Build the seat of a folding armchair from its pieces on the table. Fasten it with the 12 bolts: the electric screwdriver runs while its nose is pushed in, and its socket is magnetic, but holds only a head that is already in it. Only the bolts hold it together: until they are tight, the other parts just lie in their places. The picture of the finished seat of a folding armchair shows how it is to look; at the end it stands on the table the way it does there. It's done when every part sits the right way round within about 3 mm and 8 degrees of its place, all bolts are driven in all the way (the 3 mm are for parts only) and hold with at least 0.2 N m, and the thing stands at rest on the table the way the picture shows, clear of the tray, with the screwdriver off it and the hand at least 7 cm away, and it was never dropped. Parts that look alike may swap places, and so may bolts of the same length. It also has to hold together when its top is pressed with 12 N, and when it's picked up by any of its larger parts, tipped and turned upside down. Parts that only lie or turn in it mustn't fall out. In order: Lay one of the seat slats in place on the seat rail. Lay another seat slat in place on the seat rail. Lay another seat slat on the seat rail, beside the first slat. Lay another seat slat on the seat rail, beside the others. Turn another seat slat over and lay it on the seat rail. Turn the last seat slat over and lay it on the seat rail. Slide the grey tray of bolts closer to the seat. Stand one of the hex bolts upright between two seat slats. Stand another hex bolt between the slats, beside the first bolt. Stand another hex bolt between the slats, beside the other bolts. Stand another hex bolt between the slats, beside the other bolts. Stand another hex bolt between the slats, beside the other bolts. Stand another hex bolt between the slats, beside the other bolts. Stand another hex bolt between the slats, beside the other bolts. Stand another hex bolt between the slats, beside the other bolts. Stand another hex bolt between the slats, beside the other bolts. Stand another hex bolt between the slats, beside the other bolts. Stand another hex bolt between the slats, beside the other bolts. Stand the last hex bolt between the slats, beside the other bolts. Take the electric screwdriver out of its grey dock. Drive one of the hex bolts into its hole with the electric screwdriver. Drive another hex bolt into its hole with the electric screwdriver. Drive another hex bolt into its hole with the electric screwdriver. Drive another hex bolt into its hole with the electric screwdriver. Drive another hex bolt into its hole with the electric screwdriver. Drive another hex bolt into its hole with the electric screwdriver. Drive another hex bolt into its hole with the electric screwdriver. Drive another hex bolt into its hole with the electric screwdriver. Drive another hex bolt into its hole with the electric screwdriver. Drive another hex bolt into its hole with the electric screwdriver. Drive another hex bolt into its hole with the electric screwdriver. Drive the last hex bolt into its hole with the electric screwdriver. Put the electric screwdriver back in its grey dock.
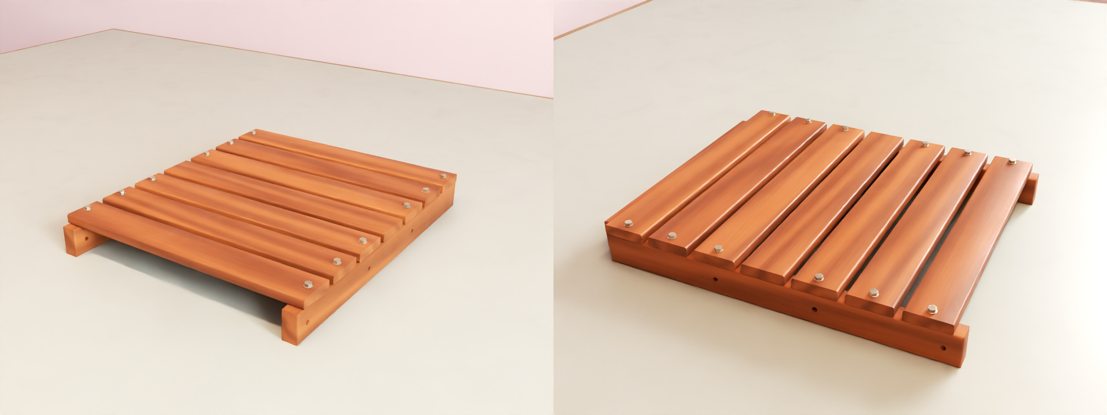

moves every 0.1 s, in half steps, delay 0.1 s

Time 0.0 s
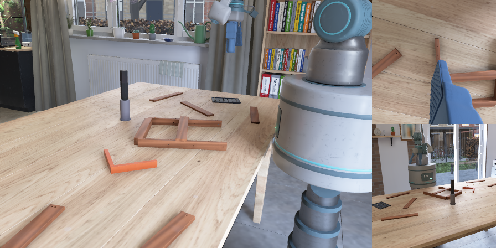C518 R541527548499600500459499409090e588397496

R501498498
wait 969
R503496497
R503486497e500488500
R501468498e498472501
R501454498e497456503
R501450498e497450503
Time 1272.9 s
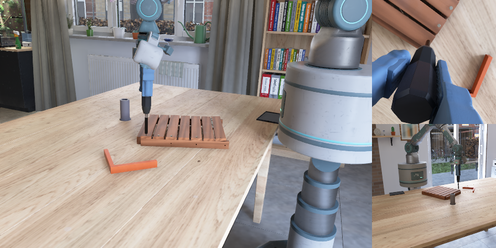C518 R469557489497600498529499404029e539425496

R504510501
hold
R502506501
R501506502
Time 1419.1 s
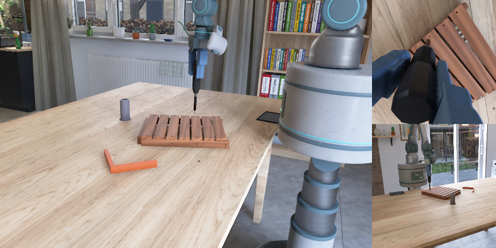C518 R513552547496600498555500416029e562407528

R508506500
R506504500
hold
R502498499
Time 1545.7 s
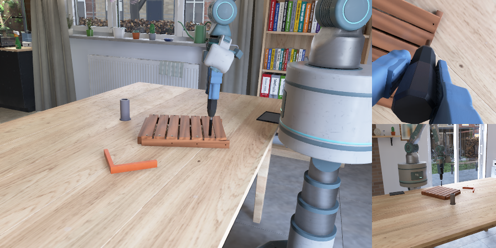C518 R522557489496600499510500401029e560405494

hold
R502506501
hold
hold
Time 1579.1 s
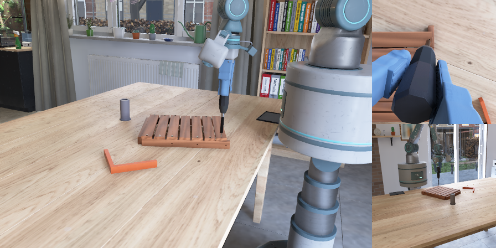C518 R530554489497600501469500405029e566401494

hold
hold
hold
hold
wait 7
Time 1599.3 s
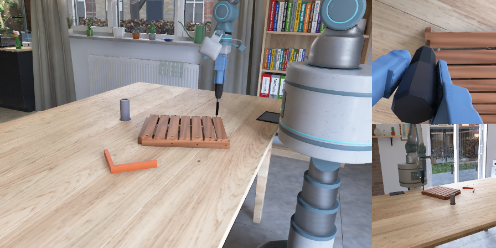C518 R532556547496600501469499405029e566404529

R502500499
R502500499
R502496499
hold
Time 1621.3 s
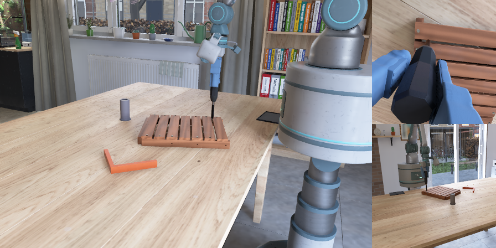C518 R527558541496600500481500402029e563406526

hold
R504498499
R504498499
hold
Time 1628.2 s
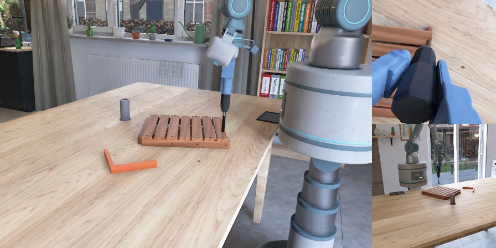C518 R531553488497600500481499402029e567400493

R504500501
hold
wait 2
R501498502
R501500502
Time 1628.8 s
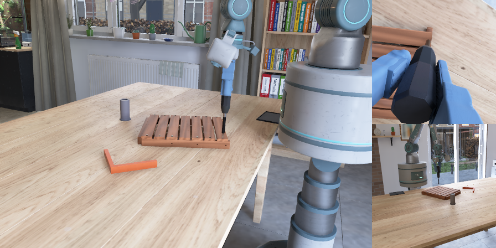C518 R531554488497600500481499402029e566400493

hold
R504498501
R504500501
R504504499
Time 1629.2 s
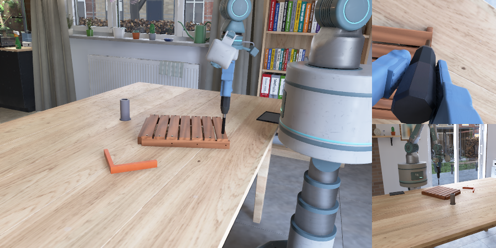C518 R531554488497600500481499402029e566401493

R502506499
R502506501
R502504501
R504504501
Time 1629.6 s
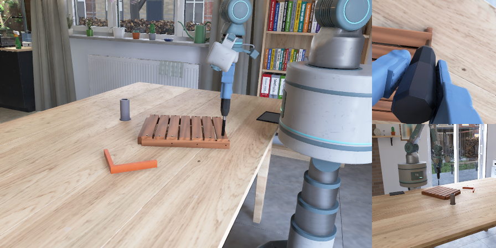C518 R531557488497600500481500402029e563402492

R502496501
hold
hold
R504496501
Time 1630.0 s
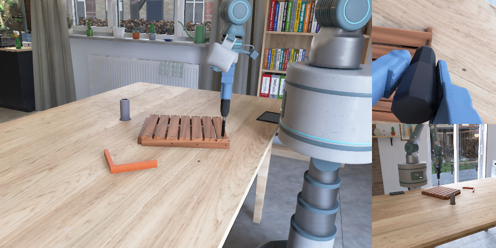C518 R531557488497600500481500402029e563402492

hold
hold
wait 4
R504500501
R504504501
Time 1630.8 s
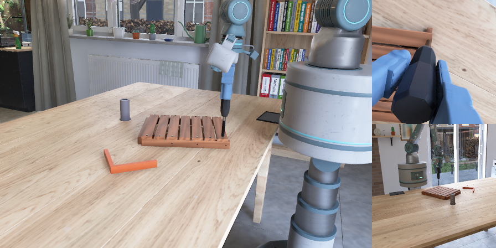C518 R531557488496600500481500402029e563402492

R504508501
R502506501
hold
R504504501
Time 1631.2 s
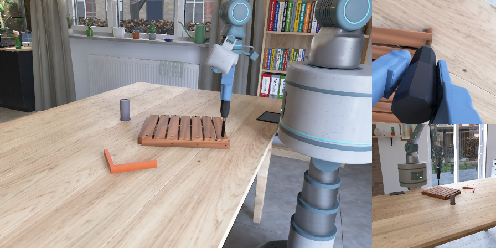C518 R531557488497600500481500402029e563403492

R504506501
hold
hold
R504504501
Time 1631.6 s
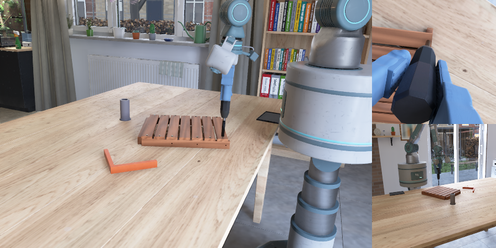C518 R531558488497600500481500402029e562403492

R504506501
hold
hold
R504506501
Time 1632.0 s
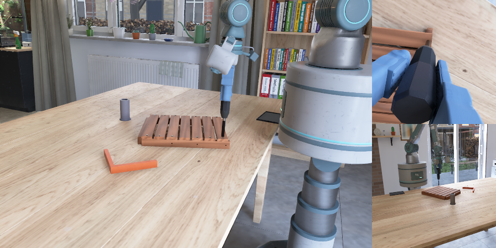C518 R531558488497600501481500402029e562403492

hold
hold
R504506501
hold
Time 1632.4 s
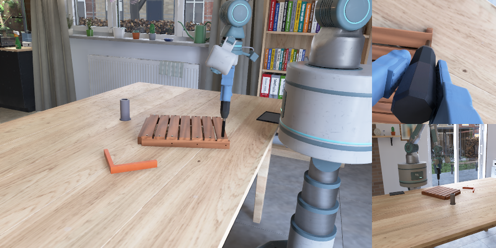C518 R531558488497600500481500402029e562403492

hold
R504506501
hold
R504506501
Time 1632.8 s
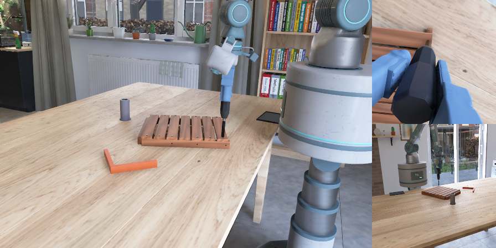C518 R531558488497600501481500402029e562403492

hold
hold
hold
R504506501
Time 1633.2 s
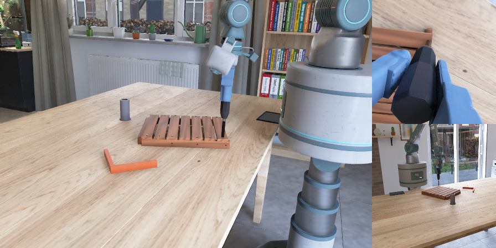C518 R531558488497600500481500402029e562404492

hold
R504506501
hold
R504506501
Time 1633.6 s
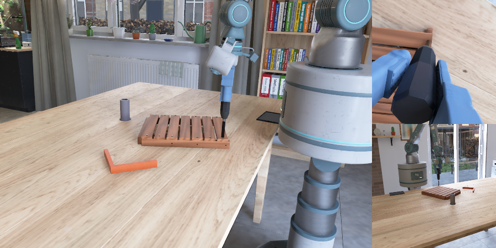C518 R531559488497600500481500402029e562404492

hold
R504506501
hold
R504506501
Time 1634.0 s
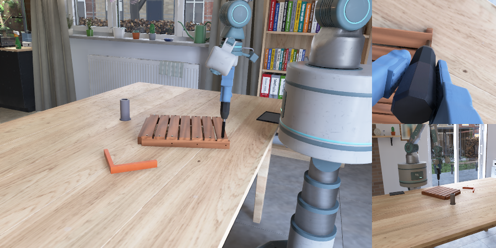C518 R531559488497600500481500402029e561404492

hold
R504508501
hold
R504506501
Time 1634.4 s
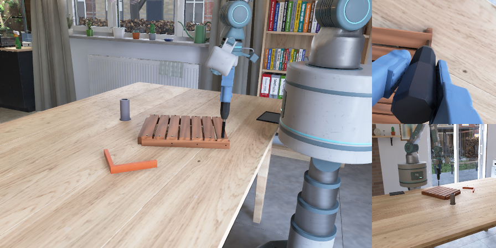C518 R531559488497600500481500402029e561404492

hold
hold
hold
R504506501
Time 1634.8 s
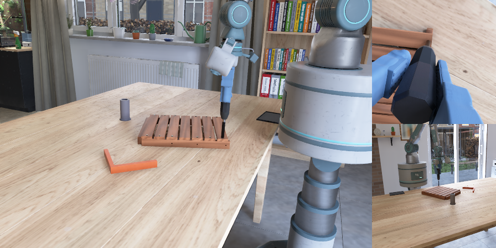C518 R531559488497600500481500402029e561404492

R504506501
hold
hold
R504506501
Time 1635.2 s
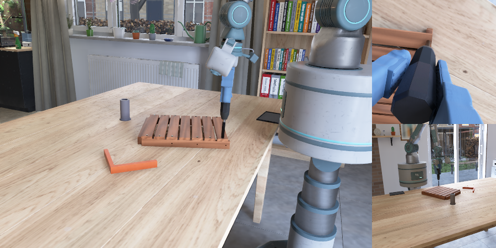C518 R531559488497600500481500402029e561404492

hold
R504508501
hold
R504506501
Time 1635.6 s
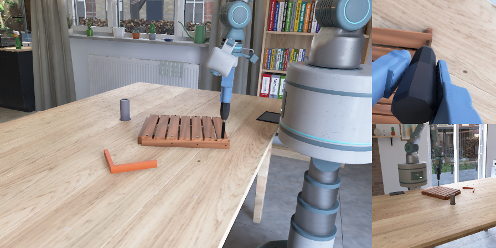C518 R531559488496600500481500402029e561404492

hold
hold
hold
hold
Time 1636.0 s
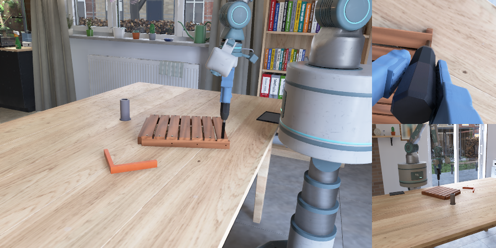C518 R531559488497600500481500402029e561404492

hold
hold
hold
hold
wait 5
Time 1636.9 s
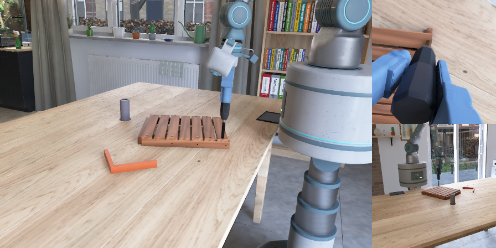C518 R531559488497600500481500402029e561404492

hold
hold
hold
hold
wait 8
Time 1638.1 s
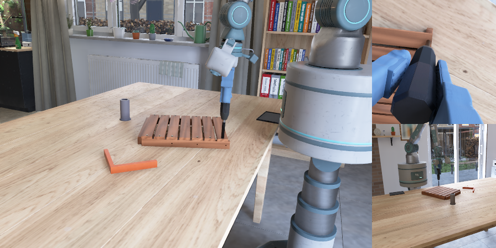C518 R531559488496600500481500402029e561404492

hold
hold
hold
hold
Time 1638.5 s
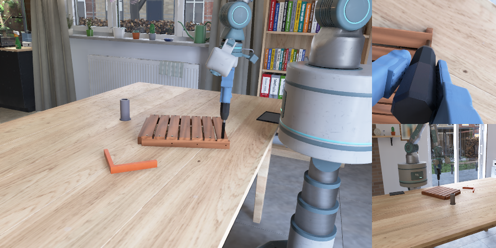C518 R531559488496600500481500402029e561404492

hold
hold
hold
hold
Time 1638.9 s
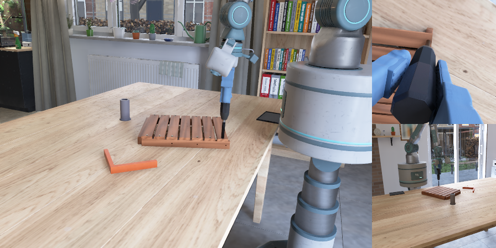C518 R531559488496600501481500402029e561404492

hold
hold
hold
hold
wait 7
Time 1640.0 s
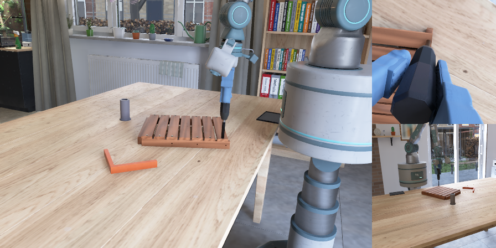C518 R531559488496600501481500402029e561404492

hold
hold
R504504501
R504500501
R504496501
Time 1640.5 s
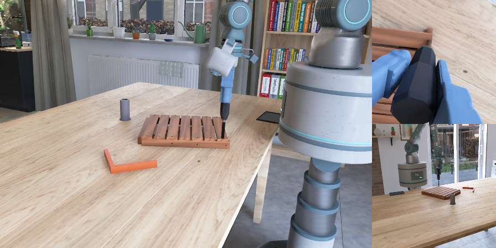C518 R531559488497600500481500402029e561404492

R500494500499500498500
R492492500500500492500
R475496499501500480500
R461498498503500468500
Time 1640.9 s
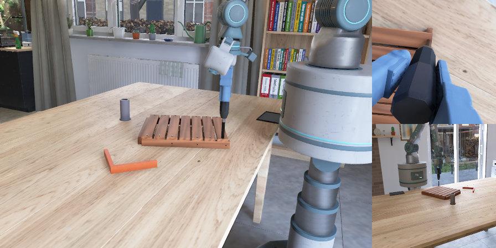C518 R529558487502600501481501402029e559406492

R457502497504500464500
R462506496504500470500
R468508497504500472500
R469506498504498472500
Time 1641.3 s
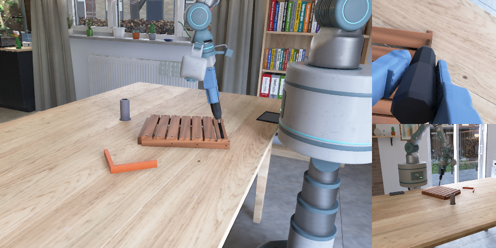C518 R520560486530595502482507402029e546417491

R477504500504498478500
R485496500504500487500
R489488501502500494500
R487484501501500498500
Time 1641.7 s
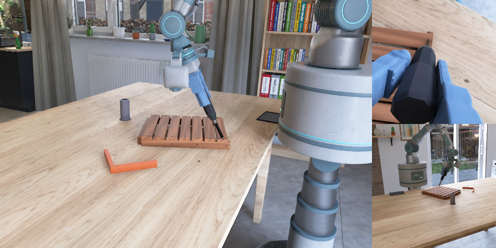C518 R515561485544590504484512402029e540424491

R484484500
R486486498501500498500
R492490500
hold
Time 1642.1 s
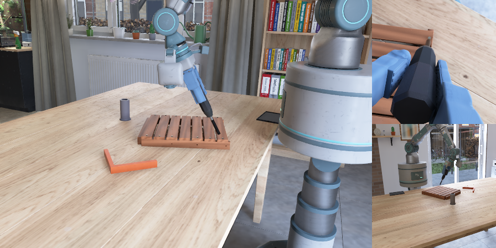C518 R512559485545589504485512402029e539425491

hold
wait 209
R504492501
R508488502499500504500
R516478502499502512500
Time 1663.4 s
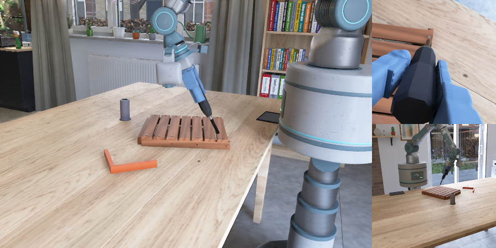C518 R512558485544589504485512402029e540423491

R526468503499502520500
R536458504498502529500
R542452505497502534500
R536450512498504539500
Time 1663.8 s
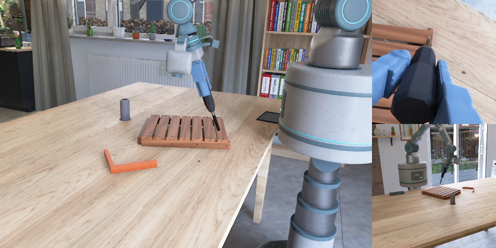C518 R518552486528596502481507402029e555408493

R523452523498504537500
R499458535498506529500
R473466545499508518500
R446478554499510510500
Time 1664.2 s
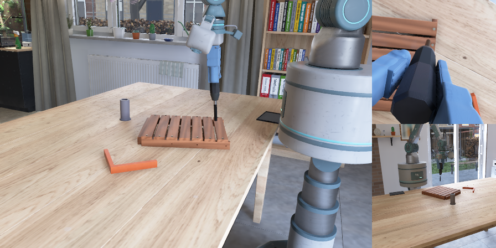C518 R520542492503600499476500403029e570398498

R427488563501512504500
R419492567501512502500
R417492568503510503500
R419490567503510503500
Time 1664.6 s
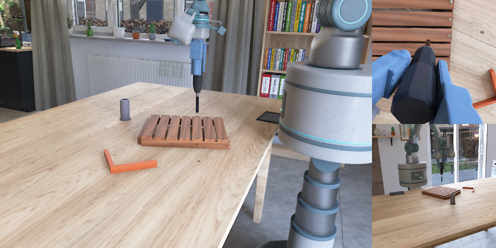C518 R503541505500600499468499405029e562403505

R422490564501510502500
R422490564501510502500
R419490567501512502500
R416490570501512502500
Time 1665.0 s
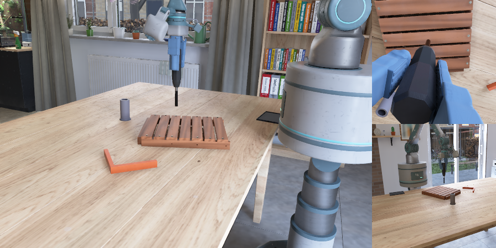C518 R486539519499600500461499408029e553410511

R414490572501512502500
R414490570501512502500
R417492567501510502500
R419494567501510502500
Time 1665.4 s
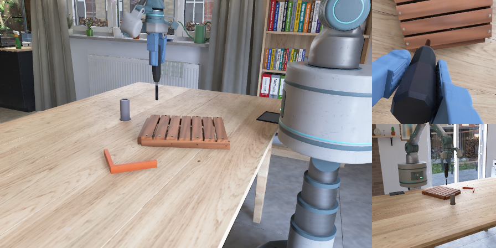C518 R466538534499600500453499412029e543421519

R419494569501512502500
R419494567501512502500
R422496564503510503500
R433500554503508505500
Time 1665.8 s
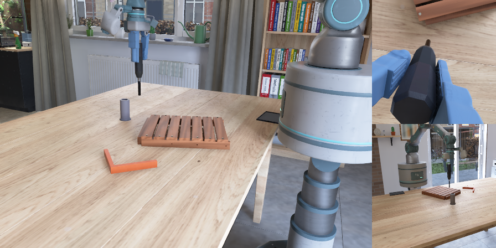C518 R448538549499600500446499416029e533438526

R447506541501506504500
R463512529501506502500
R474520520
R487524509
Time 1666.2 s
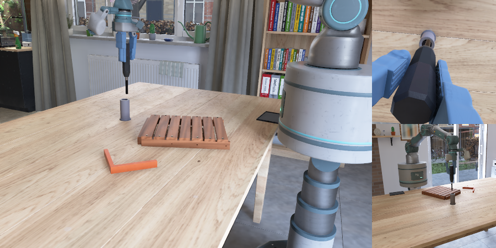C518 R437541558497600501442499419029e527453530

R497524503
R502524501
R504526499
R502530499
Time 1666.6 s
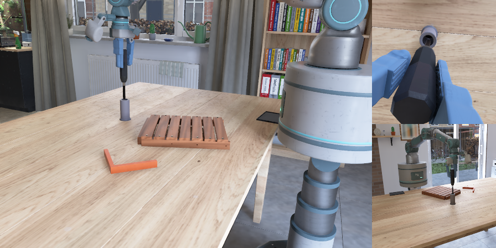C518 R436547558497600501442499419029e526457531

R502534499
R504538499
R504538501
R506534502
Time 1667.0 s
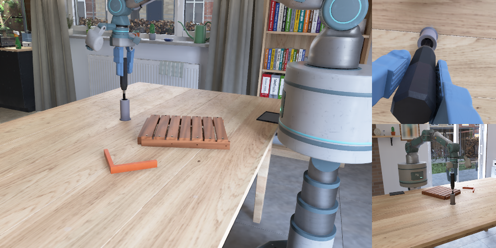C518 R435556558497600501442499419029e524462531

R506530502
R504520499499500502500
R504512499
R504502501
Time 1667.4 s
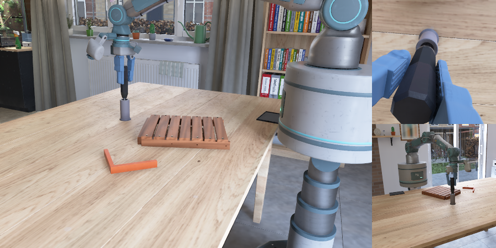C518 R436563559496600501442499419029e524465531

hold
hold
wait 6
R504496499
R504500499
